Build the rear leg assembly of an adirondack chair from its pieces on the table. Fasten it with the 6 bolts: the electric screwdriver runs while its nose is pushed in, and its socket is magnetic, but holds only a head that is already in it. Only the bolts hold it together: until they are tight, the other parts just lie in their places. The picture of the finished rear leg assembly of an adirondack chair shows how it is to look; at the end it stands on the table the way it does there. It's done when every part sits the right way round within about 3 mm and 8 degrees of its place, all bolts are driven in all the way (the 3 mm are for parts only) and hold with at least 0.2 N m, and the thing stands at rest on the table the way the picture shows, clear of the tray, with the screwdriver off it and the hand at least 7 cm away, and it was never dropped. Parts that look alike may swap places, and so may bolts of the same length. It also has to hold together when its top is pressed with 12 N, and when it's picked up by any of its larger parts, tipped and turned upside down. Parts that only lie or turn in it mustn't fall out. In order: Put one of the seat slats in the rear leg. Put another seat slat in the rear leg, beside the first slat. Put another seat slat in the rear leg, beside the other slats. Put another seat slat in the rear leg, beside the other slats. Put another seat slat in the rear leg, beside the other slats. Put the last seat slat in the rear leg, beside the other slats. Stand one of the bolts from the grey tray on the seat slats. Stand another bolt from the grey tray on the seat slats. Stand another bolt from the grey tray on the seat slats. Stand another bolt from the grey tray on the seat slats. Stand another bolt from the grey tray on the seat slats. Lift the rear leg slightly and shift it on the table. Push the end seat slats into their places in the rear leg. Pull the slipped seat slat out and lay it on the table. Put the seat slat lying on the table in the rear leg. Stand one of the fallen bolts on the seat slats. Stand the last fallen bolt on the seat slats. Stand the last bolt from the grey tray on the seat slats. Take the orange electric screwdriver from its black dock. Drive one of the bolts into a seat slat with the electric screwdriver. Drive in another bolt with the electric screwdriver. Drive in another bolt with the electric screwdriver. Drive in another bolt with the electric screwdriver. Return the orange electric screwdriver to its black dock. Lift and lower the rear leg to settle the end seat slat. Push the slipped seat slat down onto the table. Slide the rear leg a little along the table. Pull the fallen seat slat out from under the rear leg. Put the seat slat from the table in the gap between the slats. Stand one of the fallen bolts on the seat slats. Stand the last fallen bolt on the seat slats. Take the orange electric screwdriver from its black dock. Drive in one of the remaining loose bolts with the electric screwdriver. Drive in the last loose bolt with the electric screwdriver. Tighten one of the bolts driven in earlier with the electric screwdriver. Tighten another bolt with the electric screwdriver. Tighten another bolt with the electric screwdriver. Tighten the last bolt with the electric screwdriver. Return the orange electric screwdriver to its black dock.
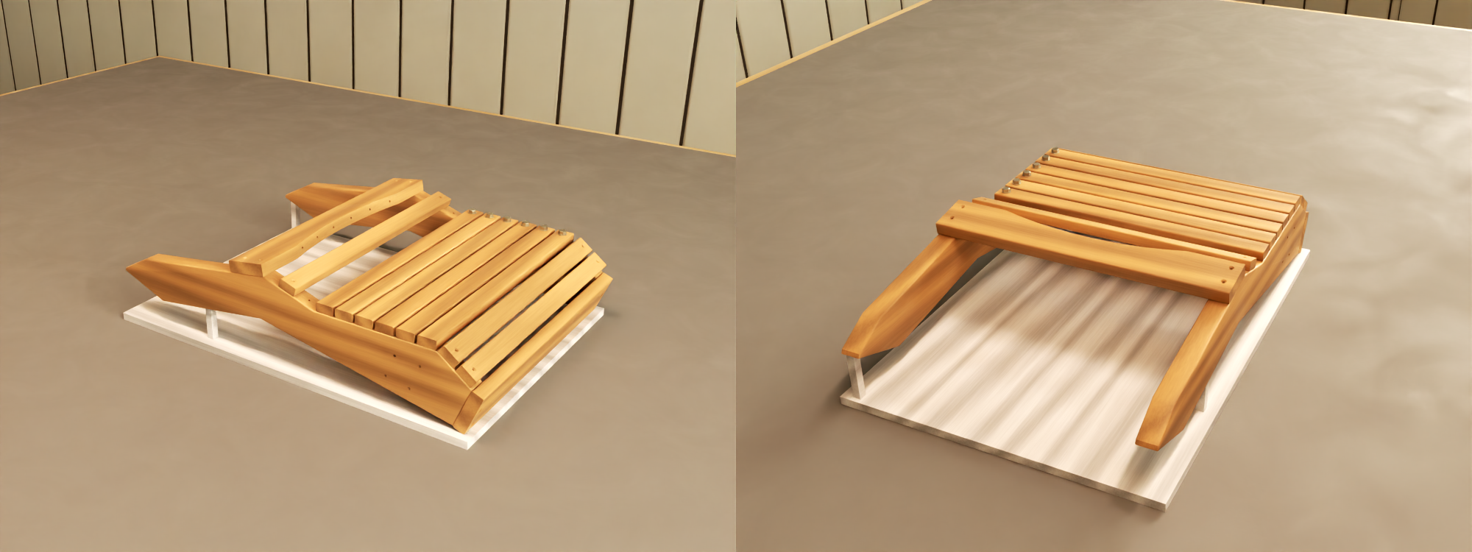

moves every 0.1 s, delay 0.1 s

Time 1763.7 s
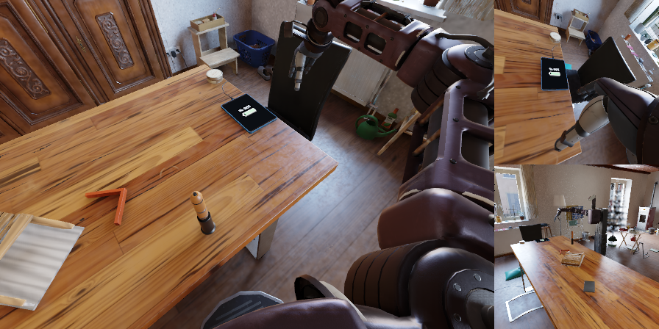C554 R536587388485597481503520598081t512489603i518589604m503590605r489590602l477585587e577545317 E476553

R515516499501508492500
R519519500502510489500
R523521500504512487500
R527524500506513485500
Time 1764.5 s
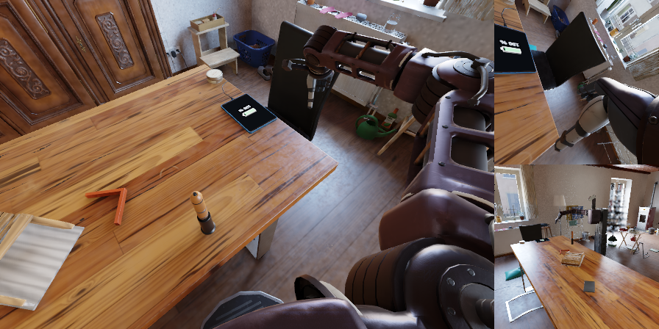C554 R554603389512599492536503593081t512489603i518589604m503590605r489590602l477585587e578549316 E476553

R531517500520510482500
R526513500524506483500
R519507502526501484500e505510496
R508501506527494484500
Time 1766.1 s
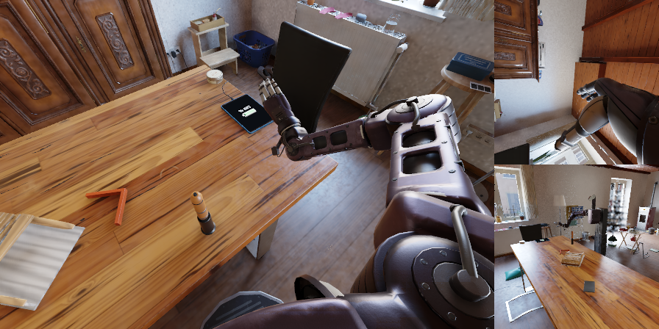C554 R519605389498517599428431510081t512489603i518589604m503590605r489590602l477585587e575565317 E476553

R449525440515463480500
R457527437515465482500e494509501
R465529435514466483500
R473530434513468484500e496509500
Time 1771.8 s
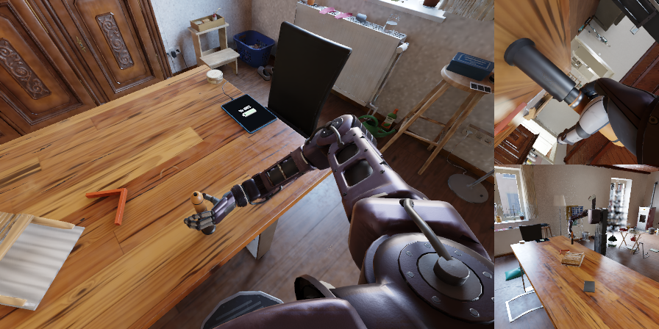C554 R466640316402508519481506402073t512497604i518582605m503582605r489582602l477580590e550580322 E476553

R491499501
R494500501
hold
hold
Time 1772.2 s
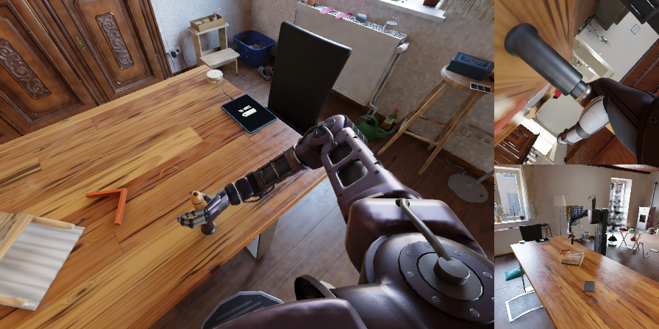C554 R461640317402508519481507402073t512497604i518582605m503582605r489582602l477580590e546580322 E476553

R499500499
Rl499503499
Rl499504498
hold
Rl500502499
R500499500l500501500
R500499501
R500499502
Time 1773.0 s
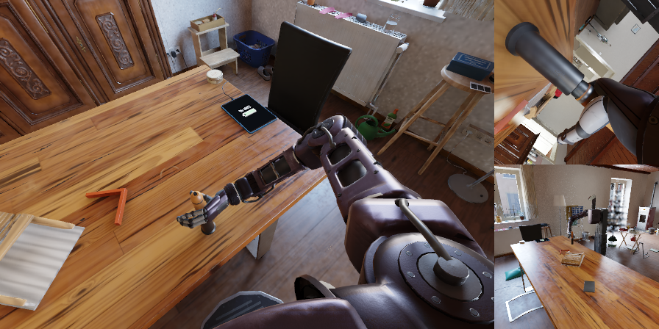C554 R461640317402508519481506402073t512497604i518582605m503582605r489582602l477582589e546580322 E476553

R500500502
R500500503
R500500503
R501500503
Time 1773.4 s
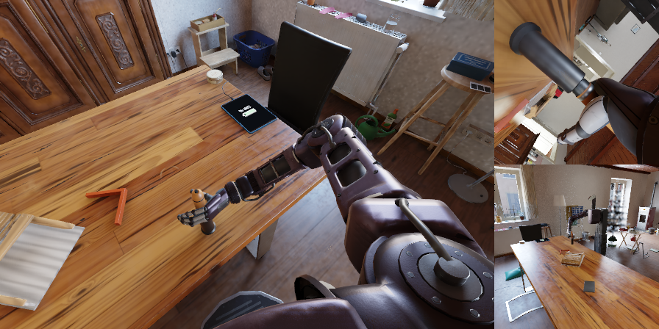C554 R461640319402508519481506402073t512497604i518582605m503582605r489582602l477582589e546580322 E476553

R501500503
R501500504
R499500499
hold
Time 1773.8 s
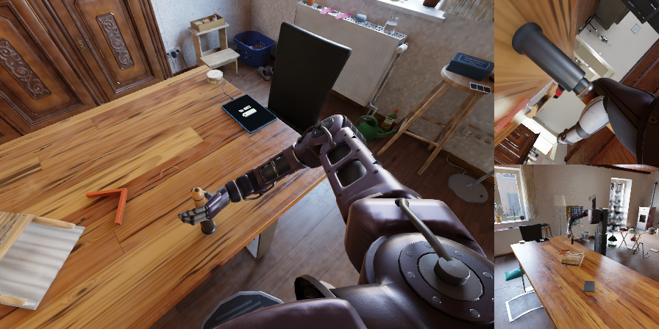C554 R461640320402508520481507402073t512497604i518583605m503582605r489582602l477583589e546580323 E476553

Ri500498501
hold
hold
hold
hold
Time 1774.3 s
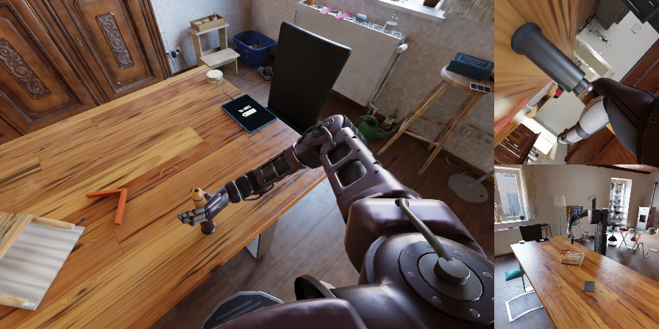C554 R461640319402508520481506402073t512497604i518581606m503582605r489582602l477583589e546580322 E476553

hold
R500500501
Rt500505500i500501500m500495500r500495500l500498501
Rl500501499
Rt500505500m500495500r500495500
R499500501500499500500t500505500i500501500m500495500r500495500
Rt500505500m500495500r500495500
Rt500505500m500495500r500495500
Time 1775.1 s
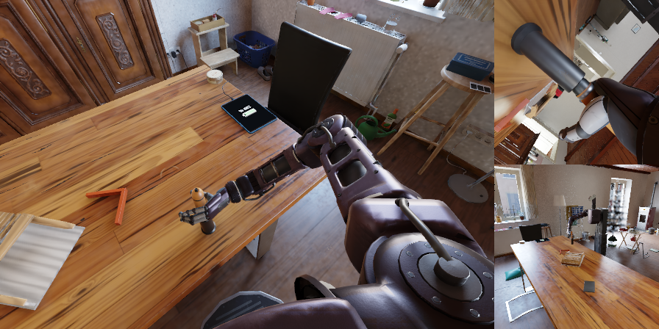C554 R461640319402508520481506402065t513502604i518583605m503576605r489576602l477581589e546580323 E476553

Rt500505500m500495500r500495500
Rt500504500m500495500r500495500
Rt500504500m500495500r500495500
Rt500504500m500495500r500495500
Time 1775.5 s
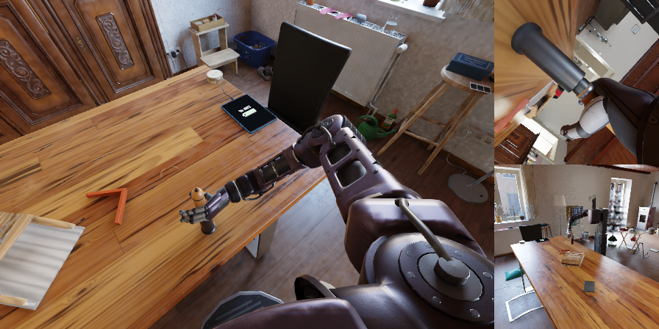C554 R461640319402508519481507402057t513508605i518584605m503570605r489570602l477581589e546580323 E476553

Rt500504500m500495500r500495500
Rt500504500m500495500r500495500
Rt500503500m500495500r500495500
Rt500503500m500495500r500495500
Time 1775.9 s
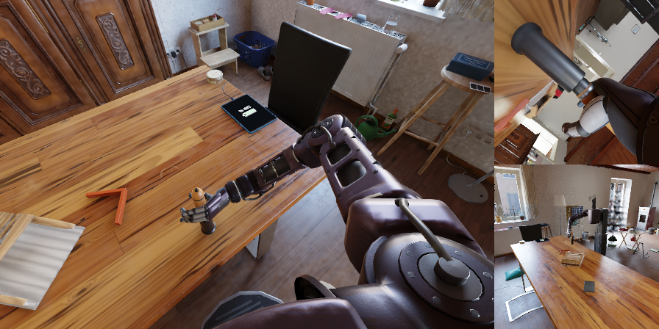C554 R461640319402508519481507402049t513512605i518584605m503564605r490564602l477582589e546580323 E476553

Rt500503500m500495500r500495500
Rt500503500m500495500r500495500
Rt500503500m500495500r500495500
Rt500503500m500495500r500495500
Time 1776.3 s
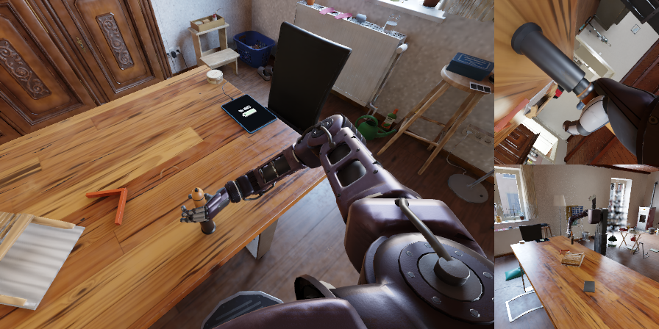C554 R461640319402508519481507402043t513516605i518584605m503558605r490558602l477582589e546580323 E476553

Rt500503500m500495500r500495500
Rt500503500m500495500r500495500
Rt500503500m500495500r500495500
Rt500503500m500495500r500495500
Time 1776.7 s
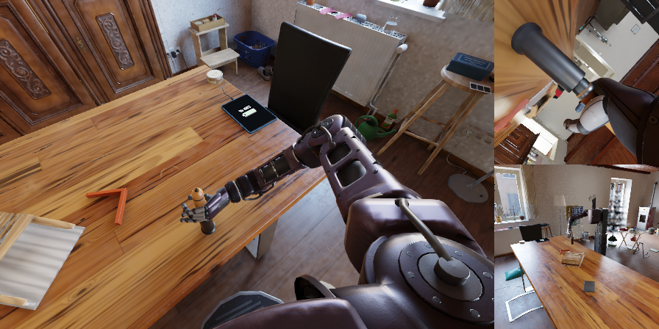C554 R461640319402508519481507402037t513519605i518584605m503552605r490552602l477582589e546580323 E476553

Rt500503500m500495500r500499500
Rt500504500m500499500
Rm500501500
Rt500504500
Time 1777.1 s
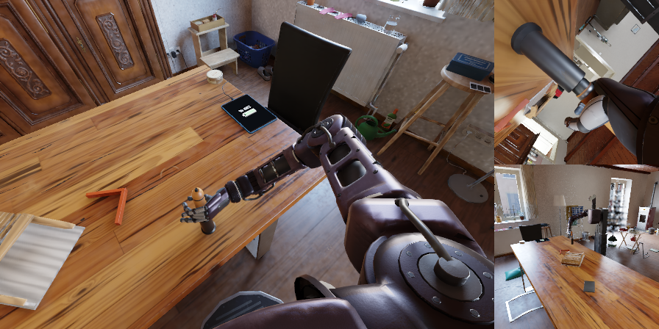C554 R461640319402508519481507402031t513522605i518584605m503547606r490549602l477583589e546580323 E476553

hold
Rt500503500
Rt500504500
hold
Rt499504500
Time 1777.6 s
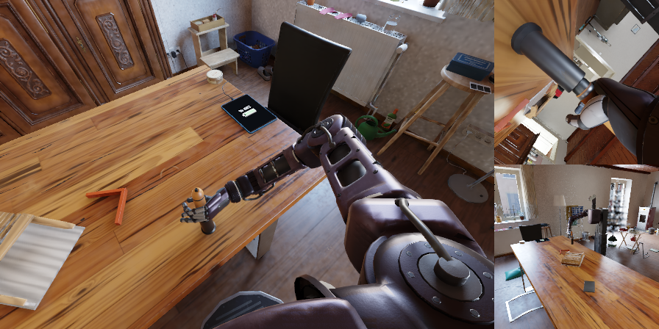C554 R461640319402508519481506402026t513528605i518584605m503549606r490550602l477583589e546580323 E476553

Rt499504500
hold
Rt500504500
Rt500504500
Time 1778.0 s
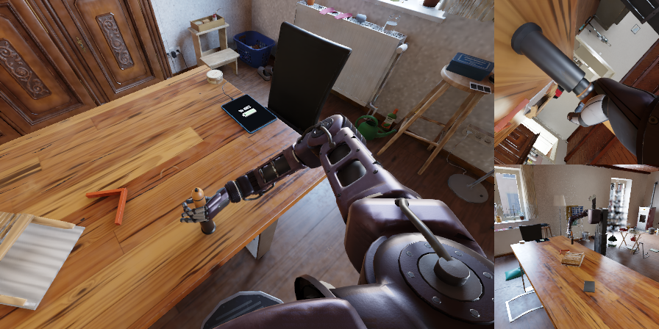C554 R461640319402508519481506402022t512532605i518584605m503549606r490550602l477583589e546580323 E476553

Rt500504500
Rt500502499i500498500m500498499r500511500l500499500
hold
hold
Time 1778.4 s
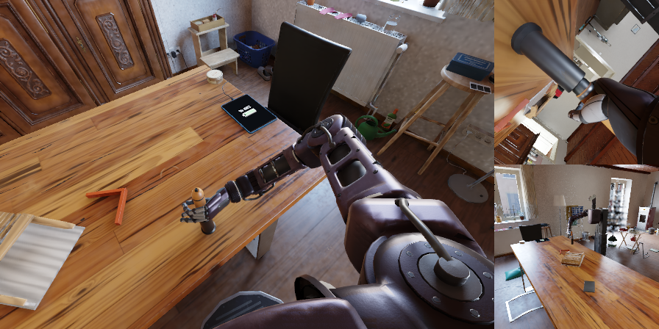C554 R461640319402508519481506402018t513536604i518583605m503548605r490555603l477582589e546580323 E476553

Rl500499501
Rt500499500l500498501
Rl500499500
Rl500501500
Rl500499500
Rl500499501
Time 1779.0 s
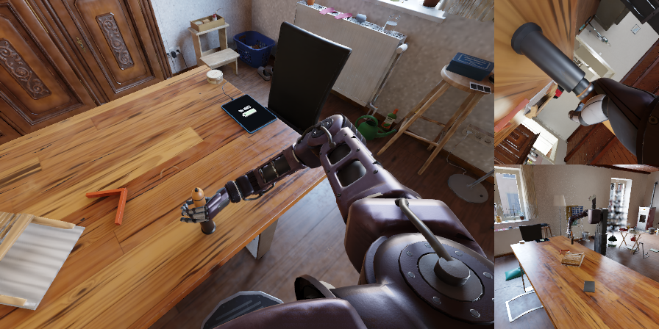C554 R461640319402508519481507402018t513535604i518583605m503547605r490561602l477578591e546580323 E476553

Rr500499500
hold
Rl500497501
hold
hold
hold
Rr500501500
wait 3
Rt500501500i500499501r500499500
Rt502513495i500492502m500497499r500498499l500498500
Rt504527485i499483502m500492496r500497499l500498501
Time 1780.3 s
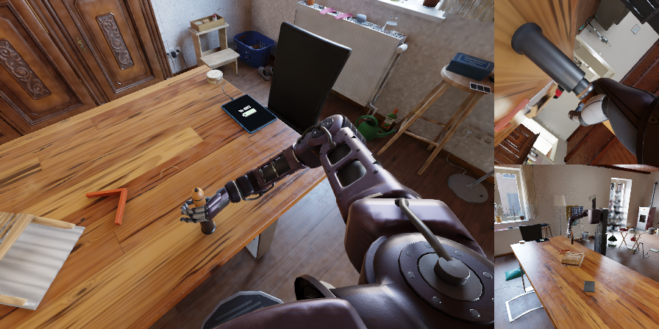C554 R461640319402508519481507402017t513536604i518583606m503547605r490560602l477575591e546580323 E476553

Rt506535473i499474500m501489494r500497499l500497501
R500500502t505525479r500497499l500497501
Rt501510493i500486499r500498500
Rt500510499i500486497m500492499r500496499
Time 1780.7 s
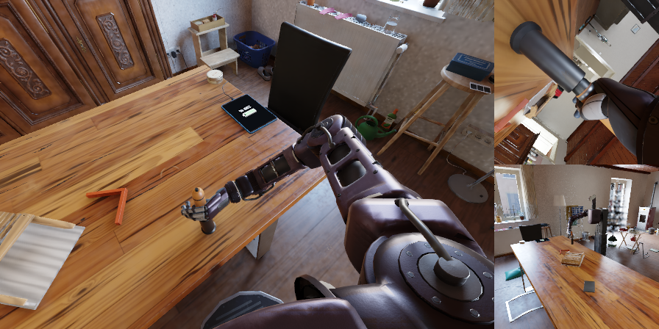C554 R461640319402508519481506402000t517560589i517565607m504538600r490557601l477572592e546580323 E476553

Rt500510498
Rt501515492i500489497m500494499r500496499
R500499502501499500500t503523483i500495499m500495498
R500498501502499500500t504524481i500496499r500498500
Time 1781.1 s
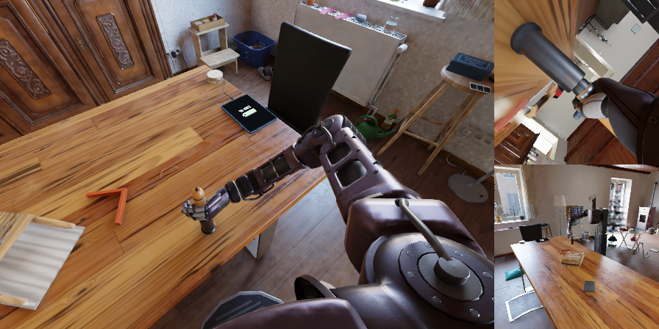C554 R461640319402508520481506402000t515554598i517560605m504537602r490553600l477571593e546580323 E476553

R500496499503499499500r500498500
R499493498505499499500i500493499m500493496
R499487497506499499500t502521483m500492495r500498500
R498481495506499500500m500492496r500498500
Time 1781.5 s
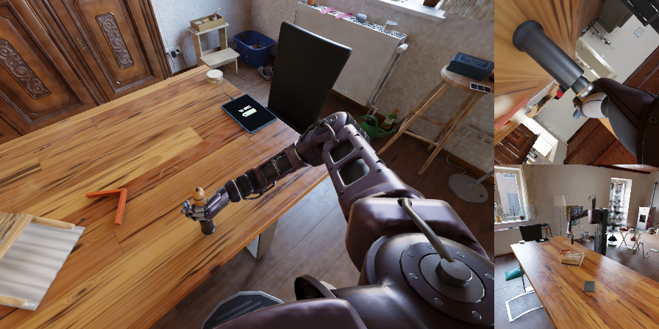C554 R461639319402507520481512403000t516556596i517563605m504537602r490551600l477571593e547579323 E476553

R498475495504499499500m501494498
R498471496i501492500m501496499
R499469497r500501501l501500500
R500469498i500491499m501495497r500502501l500501500
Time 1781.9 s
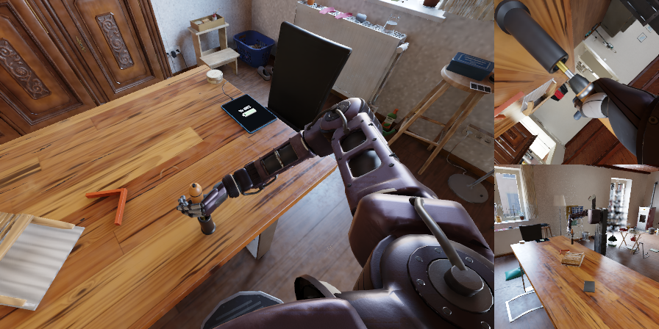C554 R461629318402507519482517403000t515557596i517563605m503536602r490549600l477571593e550572324 E476553

R500468499i500490499r500502501
R499469499t503521484r500503501
R499473499m500494497r500501500
R499479499i500492499
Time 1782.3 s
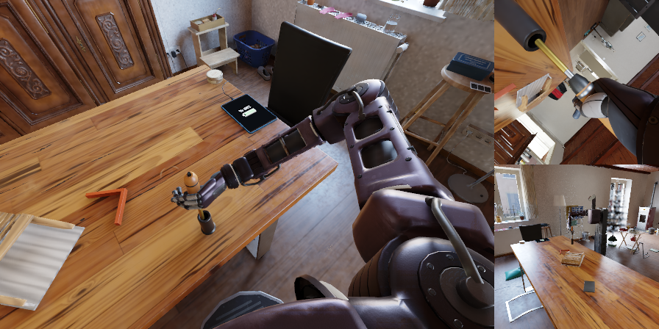C554 R461617318402507519482517403000t517556596i518562605m505537602r490552602l477573592e554563325 E476553

R499487499t502522482r500498499
R499494499t503523481r500498499l501500500
Ri500493500m501495498
Rr500499500
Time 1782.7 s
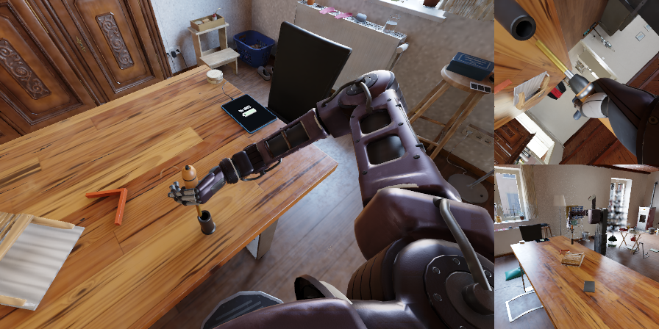C554 R460613318402507519482517403000t516556596i517563605m504536602r490550601l477573592e555559326 E476553

Ri500492499
Ri500490499
Rr500501501
Ri500492499r500502501
Rm501495497
Rr500502500
Rr500501500
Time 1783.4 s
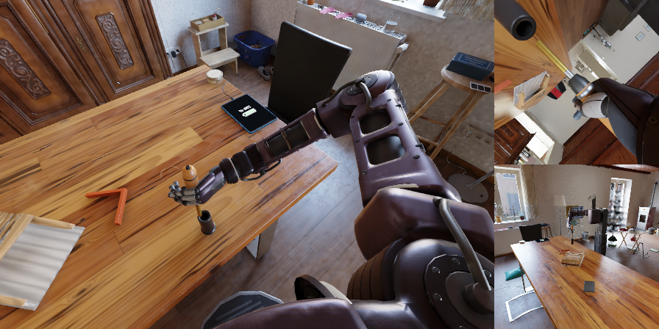C554 R460613318402507519482517403000t516557596i517563605m504536602r490552602l477573592e555560326 E476553

Rm500494497r500499500
Rt502522482m500493496r500497499
hold
Rr500501500
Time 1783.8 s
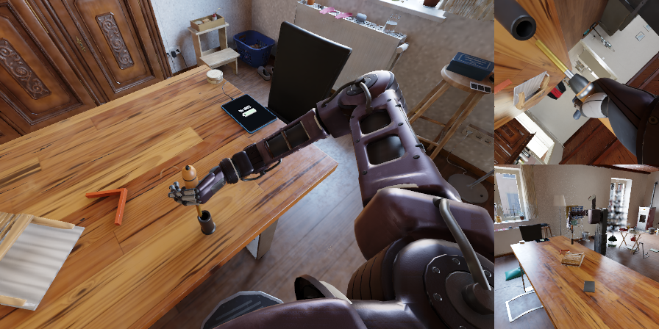C554 R460613318402507519482516403000t516557596i517563605m504536602r490551601l477573592e555560326 E476553

Ri500492500m501495498
Rt503523481
Rr500499500
Rr500498499
Ri500490499
Rr500499500
Rt503523480r500499500l499500500
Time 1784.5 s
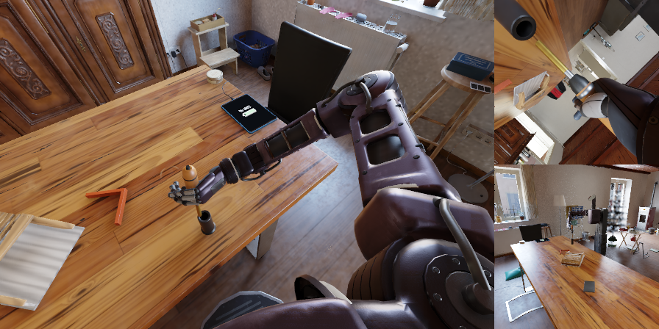C554 R460613318402507519482517403000t515556596i517563605m503536602r490550601l477573592e555560326 E476553

Ri500491499
Rr500501500
Rm501495497r500502501
Rl500502499
Rr500499500
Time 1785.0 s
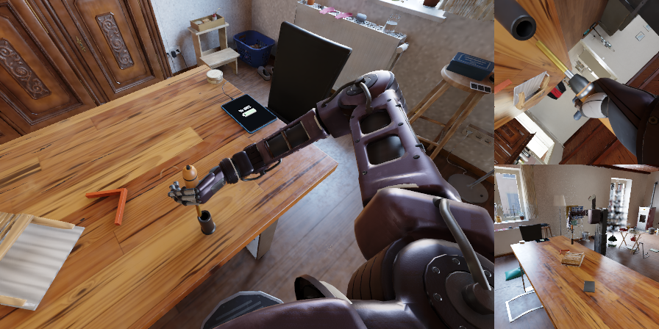C554 R460613318402507519482517403000t515557595i517563605m503536602r490551601l477572593e555560326 E476553

Rm500494497r500500499
Rr500501500
Rr500501500
Rr500497499
Rr500497499
Rl500503499
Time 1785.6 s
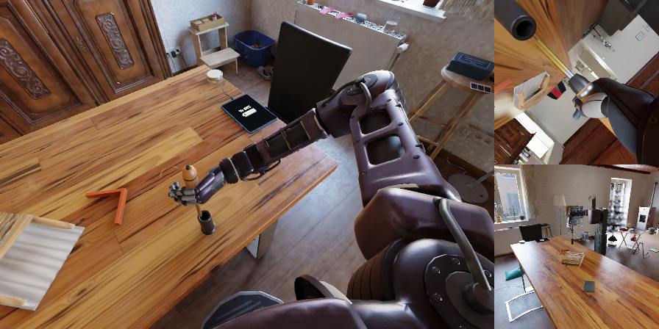C554 R460613318402507519482517403000t516558595i517563605m504536602r490550601l477571593e555560326 E476553

Rr500501501
Rm500493496r500502501
Ri500492500r500503501
Rr500503501
Rm500494497r500501500
Ri500490499m500495497r500498499
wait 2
Rl500501500
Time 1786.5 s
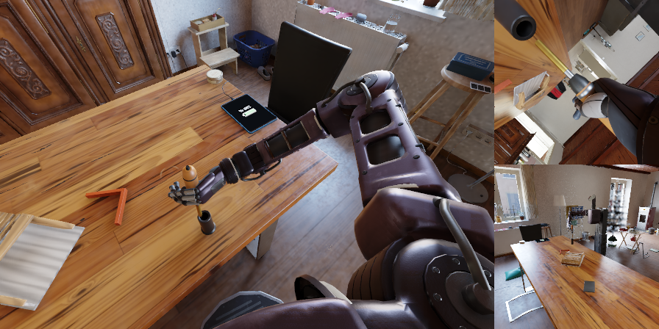C554 R460613318402507519482517403000t516558595i517564605m504536601r490550601l477573592e555560326 E476553

B501502501
Ri500491499 B505507506
Rt503522481 B510515514
Rl501500500 B516524523
B521533530
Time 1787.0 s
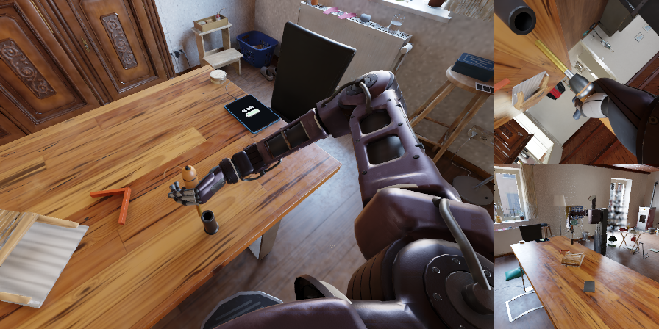C554 R460613318402506519482517403000t516558595i518563605m504536601r490550601l477574592e554560326 E476553

Ri500492500 B526541537
B530547543
R499499499 B533553548
Ri500490499 B535556551
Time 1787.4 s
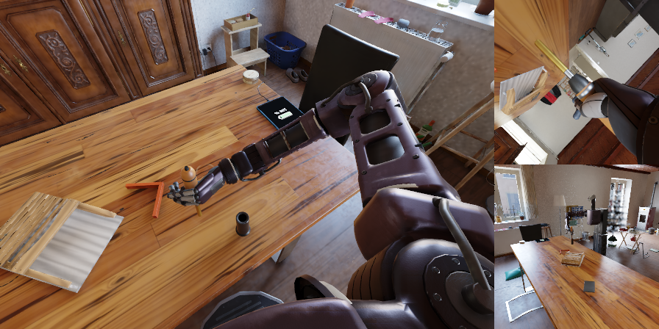C554 R460613318402507519482517403000t516558595i518564606m504536601r490550601l478574592e554560326 E476553

B537560554
B537561555
B537561555
Ri500491499 B537560554
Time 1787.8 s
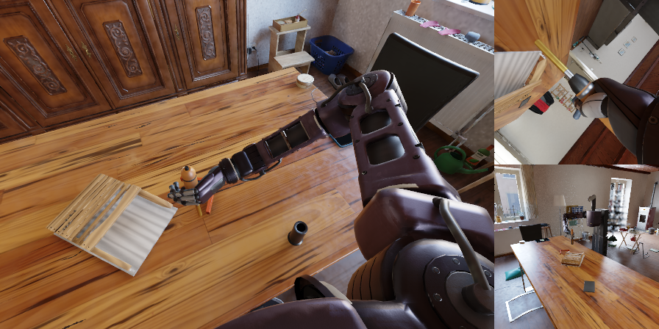C554 R460613317402507519482516403000t516558595i518564605m504536601r490550601l478574592e555559325 E476553

B535556550
Rt503523480 B533552547
B529546542
B525540537
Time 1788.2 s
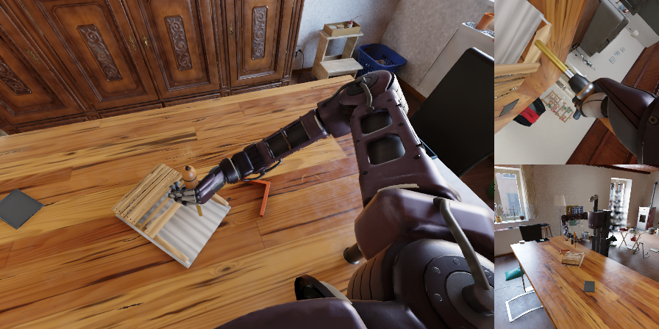C554 R461613317402507519482516403000t516558595i518563605m504536601r490550601l478574592e556559325 E476553

B521533530
B516524523
Ri499492500 B510515514
B504506506
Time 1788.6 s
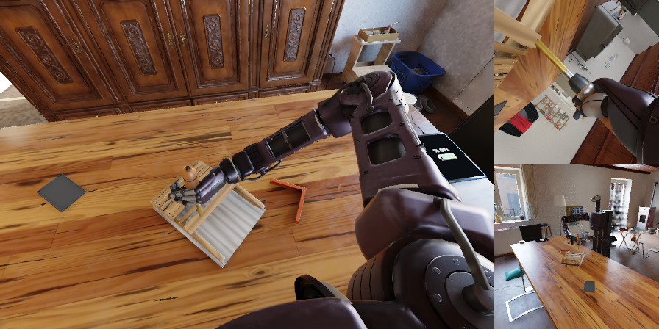C554 R461613317402507519482517403000t516558595i518563605m504536601r490550601l478574592e557559325 E476553

hold
Ri500489499m500495498
hold
hold
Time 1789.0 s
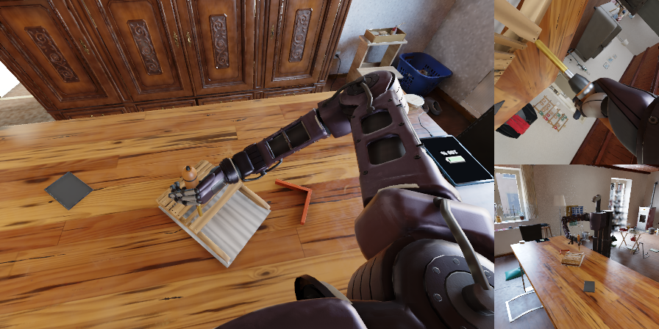C554 R461613318402507519482517403000t516558595i517564606m504536601r490550601l478574592e555559326 E476553

Ri500490499
hold
Rl500501500
Ri500491499
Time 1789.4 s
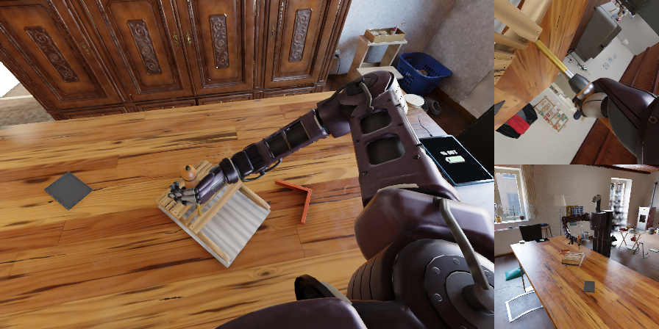C554 R460613318402507519482516403000t516558595i517564606m504536602r490550601l478574592e556559326 E476553

hold
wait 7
Rt504523479
hold
hold
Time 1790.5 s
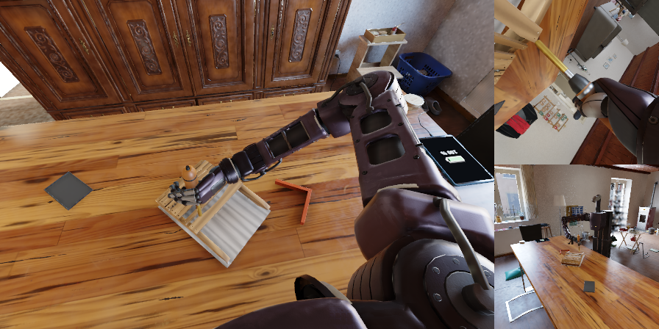C554 R460613318402507519482517403000t516558595i517564605m504536602r490550601l477574592e555559326 E476553

Rt503523480
Rm501494497
hold
hold
